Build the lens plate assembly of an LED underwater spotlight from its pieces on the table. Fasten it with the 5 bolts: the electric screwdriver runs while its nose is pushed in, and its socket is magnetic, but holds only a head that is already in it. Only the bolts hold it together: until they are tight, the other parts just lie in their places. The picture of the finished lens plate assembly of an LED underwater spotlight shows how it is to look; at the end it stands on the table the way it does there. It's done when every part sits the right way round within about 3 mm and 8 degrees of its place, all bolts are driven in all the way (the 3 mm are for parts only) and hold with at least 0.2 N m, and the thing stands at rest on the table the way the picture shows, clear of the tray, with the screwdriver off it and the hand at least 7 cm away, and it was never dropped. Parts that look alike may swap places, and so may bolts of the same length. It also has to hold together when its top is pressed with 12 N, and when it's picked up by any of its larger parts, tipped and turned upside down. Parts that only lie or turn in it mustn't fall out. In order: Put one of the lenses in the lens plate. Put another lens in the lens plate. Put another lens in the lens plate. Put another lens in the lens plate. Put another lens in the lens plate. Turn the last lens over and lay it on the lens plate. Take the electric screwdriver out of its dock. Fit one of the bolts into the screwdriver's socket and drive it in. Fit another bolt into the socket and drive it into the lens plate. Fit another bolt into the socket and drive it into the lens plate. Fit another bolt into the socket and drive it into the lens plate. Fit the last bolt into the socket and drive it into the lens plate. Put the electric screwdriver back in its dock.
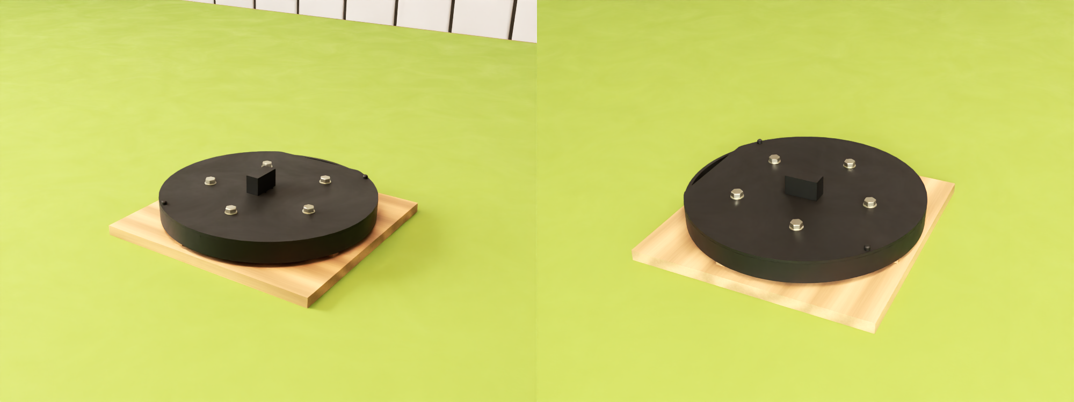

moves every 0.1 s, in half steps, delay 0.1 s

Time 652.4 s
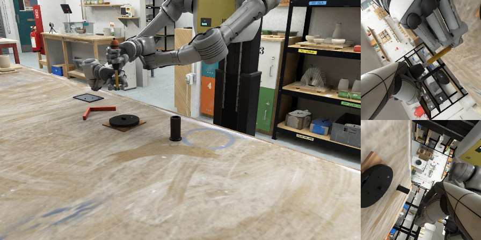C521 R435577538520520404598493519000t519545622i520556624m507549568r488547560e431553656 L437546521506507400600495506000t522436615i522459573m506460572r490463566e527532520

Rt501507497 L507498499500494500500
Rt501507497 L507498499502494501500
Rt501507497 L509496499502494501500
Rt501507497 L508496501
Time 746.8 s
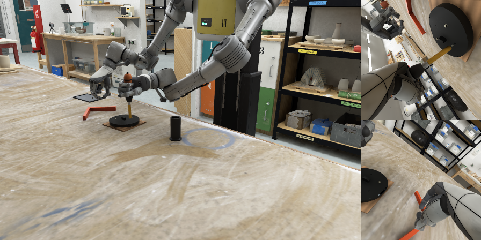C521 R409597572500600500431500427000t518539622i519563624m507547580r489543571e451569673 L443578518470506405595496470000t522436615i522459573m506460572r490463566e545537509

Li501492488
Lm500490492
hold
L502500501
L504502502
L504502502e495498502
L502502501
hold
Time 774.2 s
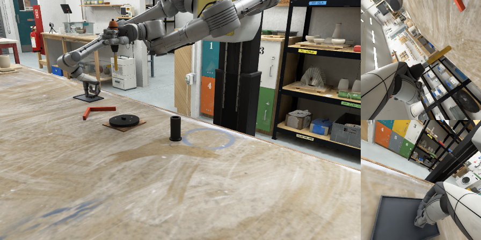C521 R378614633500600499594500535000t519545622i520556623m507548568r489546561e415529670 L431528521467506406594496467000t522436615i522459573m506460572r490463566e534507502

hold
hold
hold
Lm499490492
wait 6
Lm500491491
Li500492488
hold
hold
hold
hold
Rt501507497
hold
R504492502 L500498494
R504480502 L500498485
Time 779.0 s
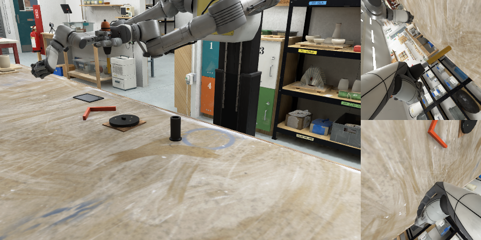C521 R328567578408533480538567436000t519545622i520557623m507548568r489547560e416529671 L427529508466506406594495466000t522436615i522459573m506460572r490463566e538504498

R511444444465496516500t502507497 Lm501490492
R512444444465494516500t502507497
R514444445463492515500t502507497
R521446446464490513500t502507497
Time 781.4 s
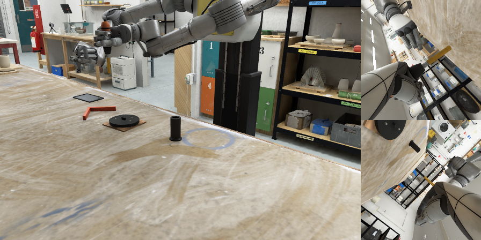C521 R403550530477492403597504476000t519546622i519557624m507548568r489547560e409513662 L427529508466506406594495466000t522436615i522459573m506460572r490463566e538504498

R576560515518468492500i501493496
R571560517520470493500t500503499i501495497m500500501r500499500
R564556518519474495500t500503499m500500502r500499502 Lm501490492
R558550518518476494500m500500503 Lr499492493
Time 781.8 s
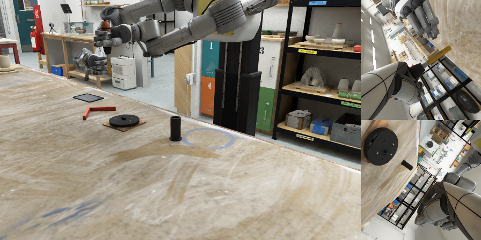C521 R419563533497505400600500497000t519547621i519557624m507548568r489546561e408512656 L427529508466506406594495466000t522436615i522459573m506460572r490463566e538504498

R553544518517478496500r500499502
R548538516514480497500
R542532513512484496500m500499501r500499501 Lm500490492
R537530511510486496500
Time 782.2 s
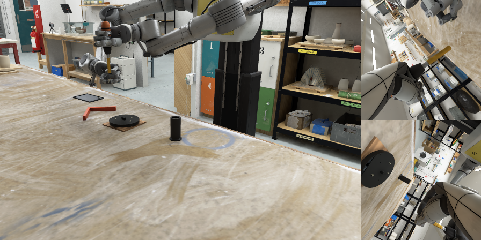C521 R429572536511515402599497511000t519547621i519557624m507548571r489545563e409512652 L427529508466506406594495466000t522436615i522459573m506460572r490463566e538504498

R529524508510488498500
R526518505507490499500
R521512502505492498500
R514508502504494500500 Lm499490492
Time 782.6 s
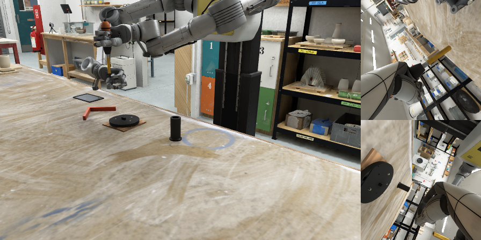C521 R434577537519519404598494518000t519547621i519557624m507547571r489545563e409513649 L427529508466506406594495466000t522436615i522459573m506460572r490463566e538504498

R508504501
R506500502
hold
hold
hold
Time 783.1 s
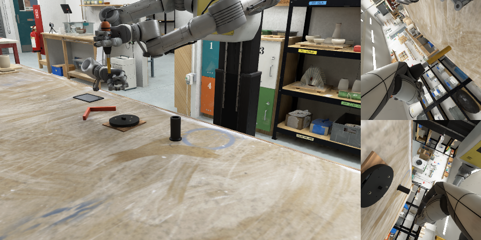C521 R435578537520520404598494519000t519547621i519557624m507547571r489545563e409513648 L427529508466506406594495466000t522436615i522459573m506460572r490463566e538504498

hold
hold
hold
hold
hold
Lm500491491
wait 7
Lm501490492
hold
hold
hold
Lm500490492
hold
hold
hold
hold
Lm499490492
hold
hold
L504502506
L506506511
L509514521
L509518530
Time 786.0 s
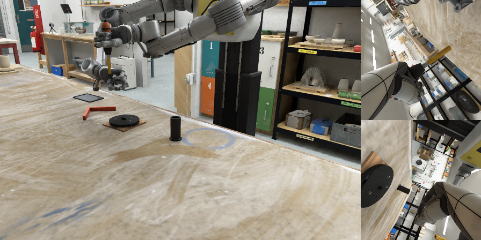C521 R435578537520521404598494519000t519547621i519557624m507547571r489545563e409513648 L427530509466506406594495466000t522436615i522459573m506460572r490463566e537506499

L511524537i500492488
L512526538
L513526536503498499500
L512522529m500491491e488516512
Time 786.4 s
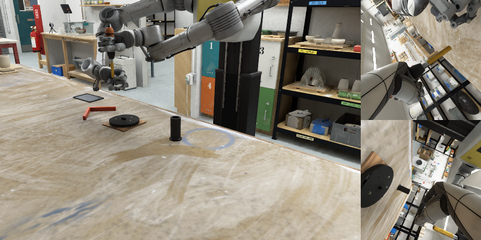C521 R435578537520520404598494519000t519547621i519557624m507547571r489545563e409513648 L429536517466507406594495466000t522436615i521459573m506460572r490463566e535511502

Re501498487 L510520522
L509520515
L506518507
L504514502
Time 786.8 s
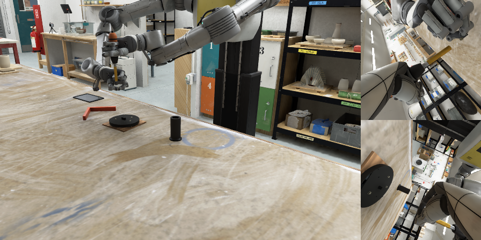C521 R435578537520520404598494519000t519547621i519557624m507547571r489545563e409512647 L430541521467507406594495467000t522436615i521459573m506460572r490463566e534514504

L502504501m501490492
hold
hold
hold
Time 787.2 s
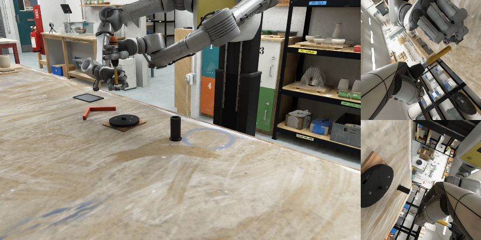C521 R435578537520520404598494519000t519547621i519557624m507547571r489545563e409512647 L430542521467507406594495467000t522436615i522459573m506460572r490463566e534515504

hold
hold
Li501492488
Lm500490492
hold
hold
hold
Lr499492494
Lm499490491
hold
hold
Lr499492493
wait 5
Lm500490492
hold
hold
hold
Lm501491491
hold
hold
hold
Lr500492493
hold
Lm500490492
hold
L504498500500502500500
L504502502500508500500
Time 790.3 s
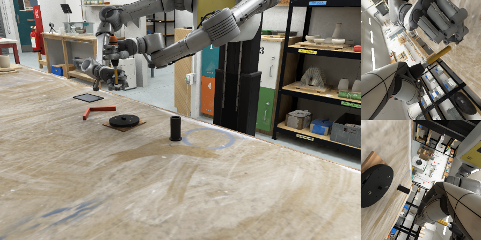C521 R435578537520520404598494519000t519547621i519557624m507547571r489545563e409512647 L430542521467507406594495467000t522436615i522459573m506460572r490463566e534515504

L506506502503516499500
L506508502503514499500r499492493
L504508500m499490492
L502508501
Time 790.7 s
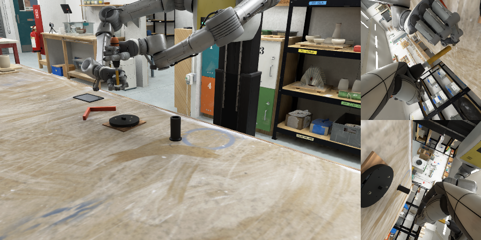C521 R435578537520521404598494519000t519547621i519557624m507547571r489545563e409512647 L430544521459507409591495459000t522436615i522459573m506460572r490463566e537514502

L502506501
L504502500
L504500500
L504500500
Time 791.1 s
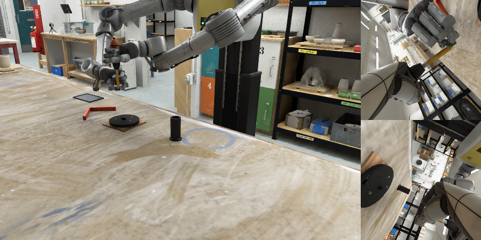C521 R435578537520520404598494519000t519547621i519557624m507547571r489545563e409512647 L430546521459507409591495459000t522436615i522459573m506460572r490463566e537515502

L504500500
L504500500
L504500500
Rt500504499i501494497 L506500500500498500500m500491491
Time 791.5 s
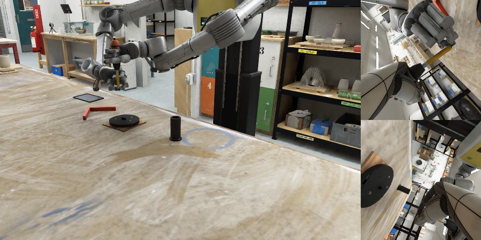C521 R435578537520521404598494519000t519547621i519557624m507547571r489545563e409512647 L430546521459508409591495459000t522436615i522459573m506460572r490463566e537516502

Rt500505499i501493497m500501499r500501499 L508498501500496500500
Rt500505498i501493496m500501498r500501498 L506498502500496500500
Rt500505498 L506498502500496500500
Rt500505498i501492496m500501498r500501498 L506498502500494500500
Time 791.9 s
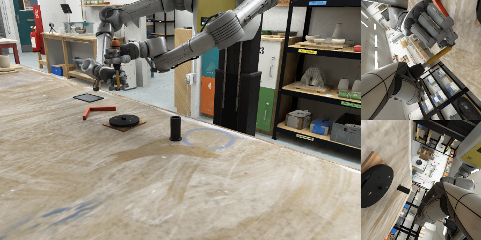C521 R435578537520521404598494519000t519547621i519557624m507548570r489546562e409512647 L431546521462507408592495461000t522436615i522459573m506460572r490463566e537517503

Rt500505498 L504498500501494498500m501490492
Rt500505498 L503500499501496498500
Rt500505498 L503498499
L503498499500504500500
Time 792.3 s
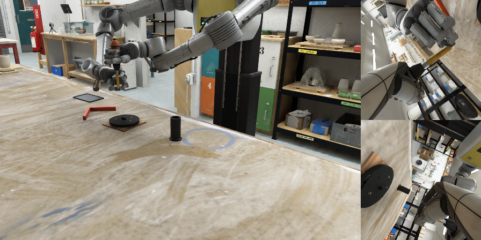C521 R435578537520521404598494519000t519547622i519557624m507549568r489547560e409512647 L431547521465508407593495465000t522436615i522459573m506460572r490463566e536517504

L502498501500508500500
Rt500505498 L501498503500514500500e508486486
Rt500504499i501494497m500499501r500499501 L498498504500518500500m500490492
Rm500499502r500499502 L498498504501516498500
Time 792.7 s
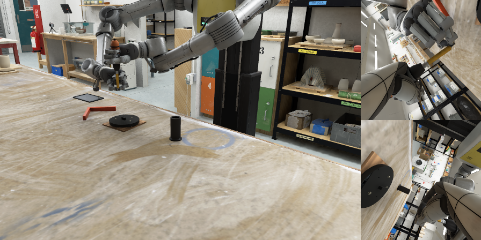C521 R435578537520520404598494519000t519547622i519557624m507549568r489547560e409513648 L430547521459507409591495458000t522436615i522459573m506460572r490463566e538515502

Rt500504499m499499503 L500498504501510498500
R502496501r500499502 L506498502501500498500m499490492
L509498499500490500500
Rm500500501 L509498499501490498500
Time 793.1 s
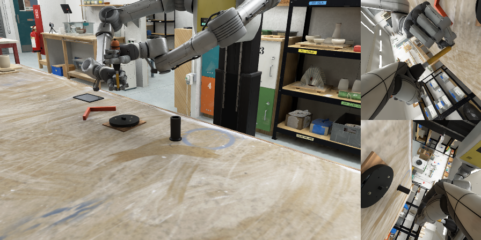C521 R435578537520520404598494519000t519548622i519557625m507548571r489545563e409513648 L430546521455507411589495455000t523436615i522459573m506460572r490463566e538515502

hold
hold
L504498502500500500500
hold
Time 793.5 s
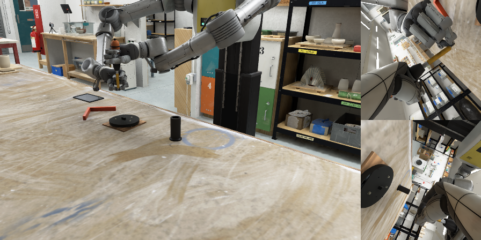C521 R435578537520520404598494519000t519548622i519557625m507547571r489545563e409513648 L430547521459507409591495458000t523436615i522459573m506460572r490463566e537516502

hold
Lm500491491
hold
L504496502
L504492502
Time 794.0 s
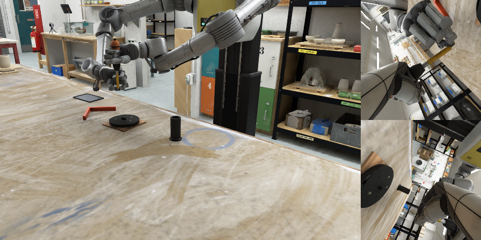C521 R435578537520520404598494519000t519548622i519557625m507547571r489545563e409513648 L430546521459507409591495459000t523436615i522459573m506460572r490463566e537516502

L504490502
Rt500502499i501495497m500500501r500500501 L504488502i500492487
Rt500503499i501495498m500500502 L501486503
Rt500504498r500500502 L502484501
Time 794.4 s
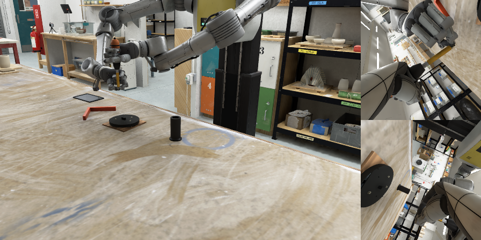C521 R435577537520520404598494519000t519547622i520556624m507547572r489545564e409512648 L430545522459507409591495458000t522436615i521459573m506460572r490463566e537515502

Rt500505498i501494497m500501500r500500501 L504484502
Rt500504499i501495498 L504484500
Rm500500501 L504486502e496488498
Ri501496498
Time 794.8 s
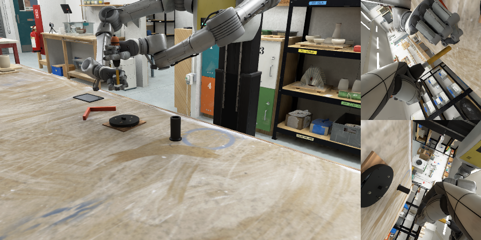C521 R435577537520520404598494519000t519547623i520556624m507548572r489545565e409512648 L430542522459507409591495458000t522436615i521459573m506460572r490463566e537513501

Rt500501499i500497498m500499503r500499501 Lm501490492
Rm500500503r500499503 L503498499
Rt500502499m500500504r500499503 Li501492488
Rt500505498i501494497m500500501r500500501 Lm500490492
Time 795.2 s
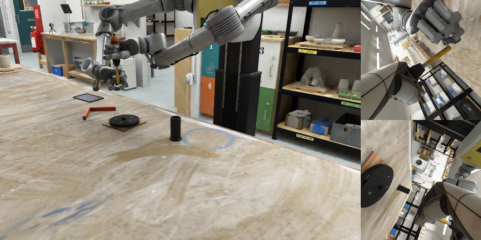C521 R435578537520520404598494519000t519546622i520556624m507547576r489544567e409512648 L430542522459507409591495458000t522436615i521459573m506460572r490463566e537513501

Rm500500498r500501498
Rm500500497
Rm500500497r500501497
Ri501495498r500500499
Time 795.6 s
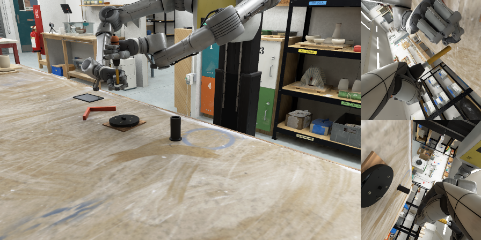C521 R435577537520520404598494519000t519547622i520555624m507547574r489545565e409512648 L430542522459507409591495458000t522436615i522459573m506460572r490463566e537513501

hold
Rt500504499
Rt500503499i500496498m500500501r500500501
Ri500497498m500500502r500500502 Lm499490492
Rt500502499m500500503r500499502
Rt500503499m500500503r500499502 Lr499492494
Rt500504499i501496498
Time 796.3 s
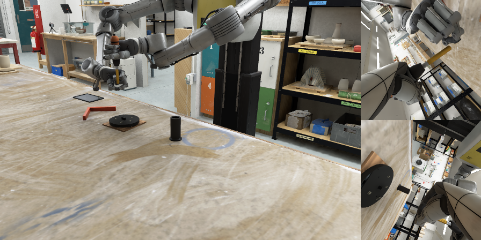C521 R435577537520520404598494519000t519546622i520556624m507547575r489544567e409512648 L430542522459507409591495458000t522436615i522459573m506460572r490463566e537513501

Ri501495498m499500500
Ri501496498r500501499
Rt500502499i500497498r500501500
Rm500500501r500500501
Rm500500502
Rt500504499i501495498m500500501 Lm500490492
Rt500504498m500501499r500500499 Lr499492493
Rm500501498r500500498
Rt500503499i500497498m500500499r500500499
Ri500496498
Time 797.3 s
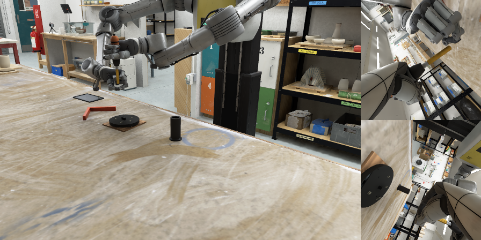C521 R435577537520520404598494519000t519546623i520556624m507547575r489544567e409512648 L430542522459507409591495458000t522436615i522459573m506460572r489463566e537513501

Ri501496498 Lm501491491
hold
hold
Rm500500501
Ri500497498r500500501 Lr500492493
hold
Lm500490492
Ri501496498
hold
hold
hold
Lm499490492r499492493
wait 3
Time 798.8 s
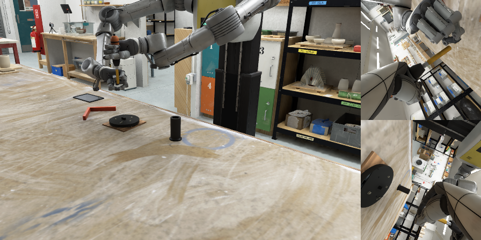C521 R435577537520520404598494519000t519547622i520556624m507547576r489544568e409512648 L430542522459507409591495458000t522436615i522459573m506460572r490463566e537513501

hold
hold
hold
hold
hold
hold
Lm500491491
hold
hold
hold
hold
hold
hold
hold
hold
hold
Lm501490492
hold
hold
hold
Lm500490492
hold
hold
hold
hold
Lm499490492
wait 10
Lm500491491
hold
hold
hold
hold
hold
hold
hold
Lm501490492
hold
hold
hold
Lm500490492
hold
hold
hold
hold
Lm499490492
hold
hold
hold
hold
hold
Li500492487
hold
hold
hold
hold
Lm500491491
hold
hold
hold
hold
Lm501490492
hold
hold
Li501492488
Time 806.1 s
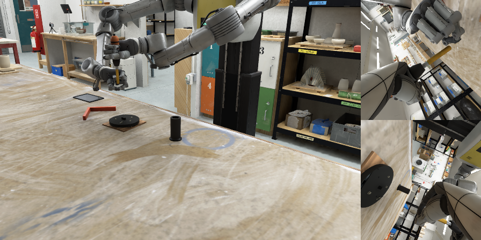C521 R435577537520520404598494519000t519547622i520556624m507547576r489544568e409512648 L430542522459507409591495458000t522436615i522459573m506460572r490463566e537513501

hold
Lm500490492
hold
hold
hold
hold
Lm499490492
hold
hold
hold
hold
hold
hold
hold
hold
hold
Lm500491491
hold
hold
hold
hold
hold
Lm501490492
hold
hold
hold
hold
Lm500490492
hold
hold
hold
Lm499490492
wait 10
Lm500491491
hold
hold
hold
hold
Lm501490492
hold
hold
hold
hold
Lm500490492
hold
hold
Lr499492493
Lm499490492
hold
hold
hold
hold
hold
hold
hold
hold
hold
Lm500491491
hold
hold
hold
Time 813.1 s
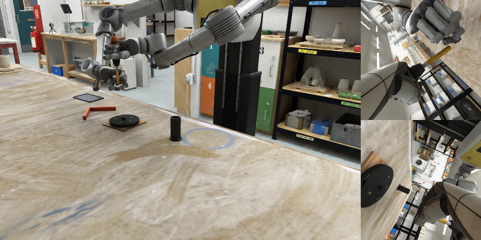C521 R435577537520520404598494519000t519547622i520556624m507547576r489544568e409512648 L430542522459507409591495458000t522436615i522459573m506460572r490463566e537513501

hold
hold
Lm501490492
hold
hold
hold
hold
Lm500490492
hold
hold
hold
hold
Lm499490492
hold
Lr500492493
hold
hold
hold
hold
hold
hold
Lr499492493
Lm500491491
hold
hold
hold
hold
hold
Lm501490492
hold
hold
hold
Lm500490492
hold
hold
Li500492488
hold
hold
Lm499490492
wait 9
Lm501491491
Li501492488
hold
hold
Lm500490492
hold
hold
hold
hold
hold
hold
hold
Lm499490492
hold
hold
hold
hold
hold
hold
hold
hold
Lm500490492
hold
hold
hold
hold
Lm501491491
hold
hold
hold
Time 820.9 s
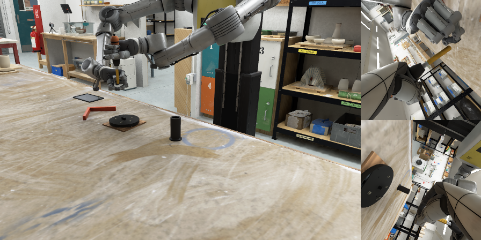C521 R435577537520520404598494519000t519547622i520556624m507547576r489544568e409512648 L430542522459507409591495458000t522436615i522459573m506460572r490463566e537513501

Lm500490492
hold
hold
hold
hold
hold
Lm499490492
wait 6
R504498502 L504498502
R502496510t500500499i500499499m500500501r500500501 L505506498503498499500
R498494521t499495500i499504500m500500502r500500502 L509516495503496499500
R493494536t499492500i499507500m500500502r500499503 L511528494502492501500m500490491
R492494551m500500502 L514540493500490500500
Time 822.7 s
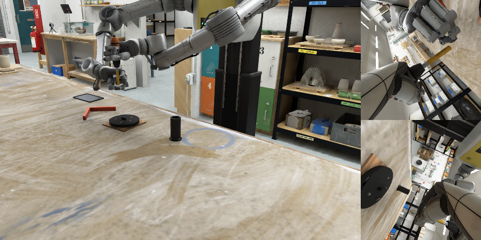C521 R434577540520521404598494519000t519544622i519558624m507547578r489544569e408511651 L431545521461507408592495460000t522436615i522459573m506460572r490463566e537516502

R490492570m500500502 L517558485500486500500e499538517
R488488582 L519568480500486500500
R484488591e495472559 L520568482500486500500
R483492588503500499500 L521564485502486501500m501490492
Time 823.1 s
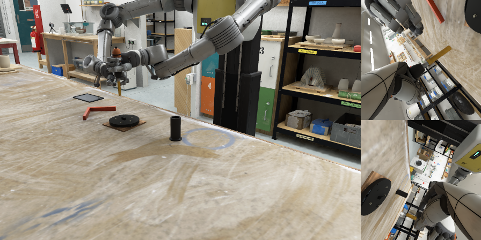C521 R431576555519521404598494518000t518539622i519563624m507547580r489543571e407506664 L434558517469507405595495469000t522436615i522459573m506460572r490463566e538525506

R488504560510508496500 L521556487502488501500e503534519
R495516526520516493500 L519552486503492499500
R502524490525520493500 L516544487
R507530468527522492500 L515540489
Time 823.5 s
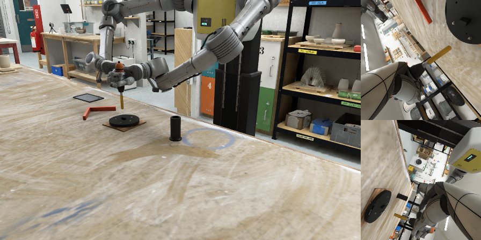C521 R428578566513529405599489510000t518538622i519563624m507547580r489543571e407503671 L438570514477507403597495476000t522436615i522459573m506460572r490463566e539531509

R508528460525524491500 L509530493
R505524463525526491500 L505526498m500490492
R503522467524528490500 L502518501
R502522470524528490500 L504512502
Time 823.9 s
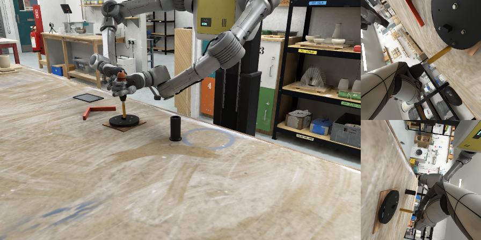C521 R428585558499546411598482490000t518538622i519563624m507547580r489543571e408506668 L439577513477507403597495476000t522436615i522459573m506460572r490463566e540535511

R503520473522528488500 L504506502
R499516476522528488500 Lm499490491
R496514479520530489500
R495512481518530488500
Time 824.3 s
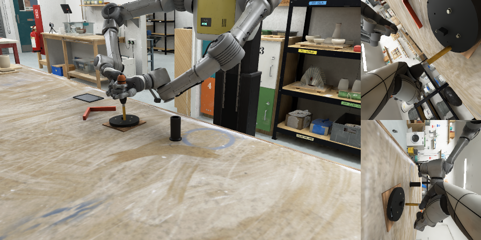C521 R427590553487560421592477468000t518538622i519563624m507547580r489543571e409510668 L439578513477507403597495476000t522436615i522459573m506460572r490463566e540535511

R496512483519530486500
R496510483519530486500
R495506487516530487500
R495504491514530486500
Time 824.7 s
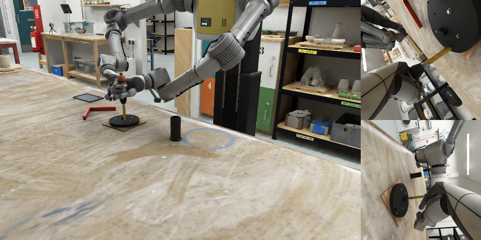C521 R426593549479572434580474446000t518538622i519563624m507547580r489543571e412520671 L439578513477507403597495476000t522436615i522459573m506460572r490463566e540535511

R493504495514532486500
R491506496514532486500e549592523
R490504498512532488500 Lm500490492e493496501
R491504501512534488500
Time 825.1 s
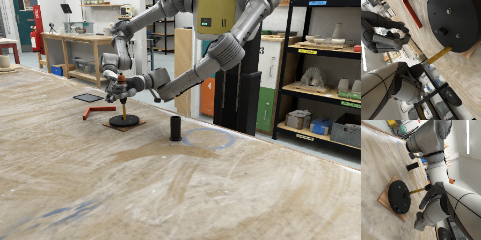C521 R423595549474581448563473427000t518538622i519563624m507547580r489543571e421537676 L439578513477507403597495476000t522436615i522459573m506460572r490463566e540535511

R488504504512534488500
R488502504511534485500
R489500506510534487500
R488500508510534487500
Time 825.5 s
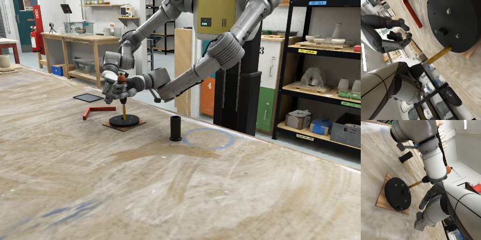C521 R421596550473588461541474413000t518538622i519563624m507547580r489543571e430549677 L439579513477507403597495476000t522436615i522459573m506460572r490463566e540535511

R487500510508534486500
R487500510508534486500
R488500512508534486500
R488500514508534486500
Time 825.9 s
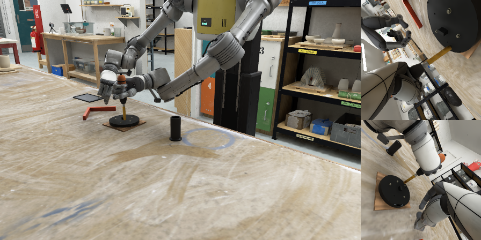C521 R418597552475593473516477404000t518538622i519563624m507547580r489543571e437556676 L439578513477507403597495476000t522436615i522459573m506460572r490463566e540535511

R489498517507532488500
R488498519507534488500
R489498521507534488500
R488498523507534488500
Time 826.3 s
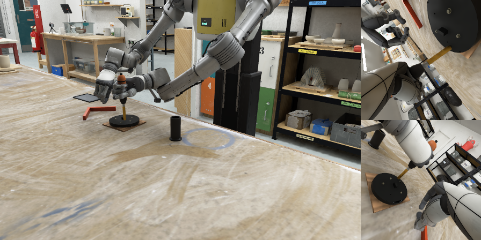C521 R415597556480597484490482402000t518538622i519563624m507547580r489543571e442561675 L439578513477507403597495476000t522436615i522459573m506460572r490463566e540535511

R487498525507534488500
R487498525505534487500e512512492 Lm501490492
R489498526505534487500
R490498528506532490500
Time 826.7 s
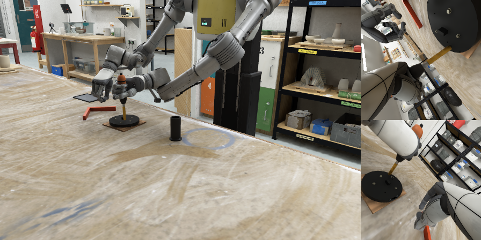C521 R412598562487599492465488407000t518538622i519563624m507547580r489543571e446564674 L439579513477507403597495476000t522436615i522459573m506460572r490463566e540535511

R493498527506528492500
R494496526506526492500
R493496521503524493500
R494498519503522493500 Lm500491491
